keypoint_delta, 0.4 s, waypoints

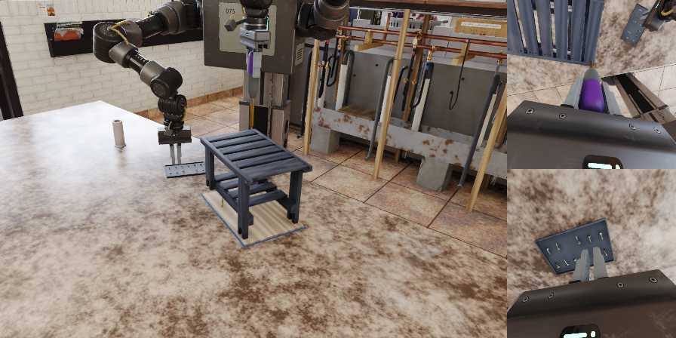R -257 580 1231, 0 100 0, -97 0 -23, 9. L 7 240 1140, -1 100 0, -42 0 91, 32. Base. Camera 624, 1 44 90, 100 -3 0

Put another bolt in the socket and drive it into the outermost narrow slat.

R500500500505501501496501499 L497492489514501470487501529 B500500500
